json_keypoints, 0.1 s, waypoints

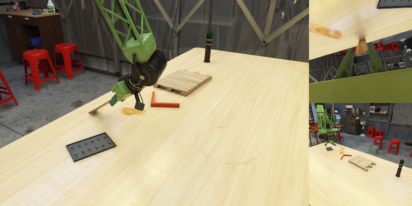R 802 -29 108, -22 67 -71, -95 -31 0, 38. Base. Camera 513 -780 506, 46 76 -45, 85 -52 0
{"arm": {"points": [828.6, -108.9, 193.0, 829.7, -19.8, 107.5, 774.5, -37.9, 107.6]}, "base": [0.0, 0.0, 0.000]}

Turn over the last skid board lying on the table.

{"arm": {"points": [825.8, -106.6, 188.8, 832.5, -40.9, 84.9, 780.8, -58.0, 85.1]}, "base": [-0.2, -0.1, 0.000]}
